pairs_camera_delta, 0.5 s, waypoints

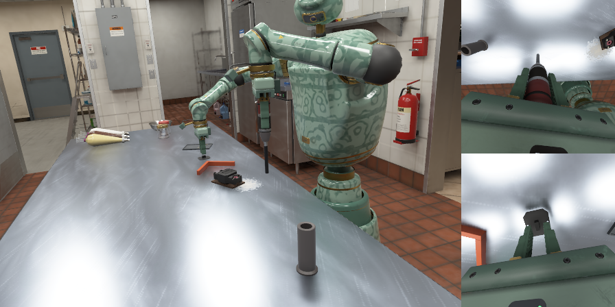R -133 -12 1641, 8 96 28, -27 -25 93, 21. L 91 -85 921, 7 96 28, -2 -28 96, 34. Base. Camera 480, -8 -96 -28

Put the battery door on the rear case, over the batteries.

R: position x=+3 y=+19 z=+5 rotation rx=+0.1 ry=+0.0 rz=-0.3 grip=-1 | L: position x=+0 y=-1 z=+0 rotation rx=+0.7 ry=-0.4 rz=+0.0 grip=-10 | base forward=+0 left=-1 turn_left=+0.0
